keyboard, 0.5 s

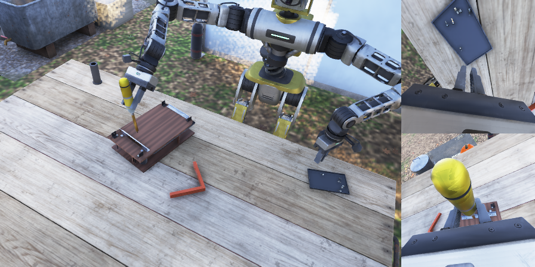R -212 664 812, -39 67 -63, -80 9 59, 33. L 503 837 743, -7 100 -2, -84 -7 -54, 11. Base. Camera 921, 4 70 71, 100 -6 0

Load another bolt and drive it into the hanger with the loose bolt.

R> a76 f17 w7 i2 e9 j5 x10 L> d22 f41 s1 q9 l3
